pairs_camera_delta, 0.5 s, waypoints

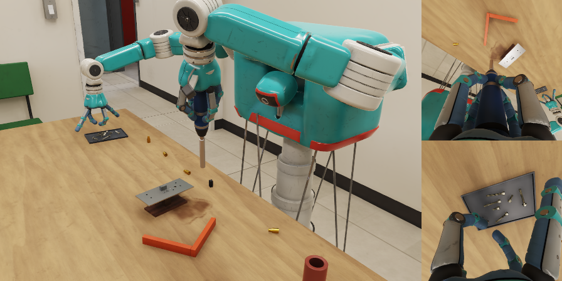R -425 -59 1437, 0 92 38, 83 21 -52, 15, tips 0 -18 111, 96 0 108, 0 11 111, -96 0 109. L -21 -57 789, 0 77 64, -83 36 -42, 24, tips 0 17 122, 18 0 122, 0 -20 123, -19 0 122. Base. Camera 1315, 1 -92 -38

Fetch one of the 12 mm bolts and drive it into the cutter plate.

R: position x=-2 y=+5 z=+6 rotation rx=+0.0 ry=-2.0 rz=-0.7 grip=-15 thumb thumb_x=+0 thumb_y=+13 thumb_z=-8 index index_x=-9 index_y=+0 index_z=+7 middle middle_x=+0 middle_y=-18 middle_z=-12 ring ring_x=+8 ring_y=+0 ring_z=+7 | L: position x=-75 y=-40 z=+81 rotation rx=+7.3 ry=+0.2 rz=-0.1 grip=-15 thumb thumb_x=-1 thumb_y=-26 thumb_z=-18 index index_x=-36 index_y=-3 index_z=-27 middle middle_x=-2 middle_y=+41 middle_z=-38 ring ring_x=+40 ring_y=-2 ring_z=-36 | base forward=+0 left=+0 turn_left=+0.0
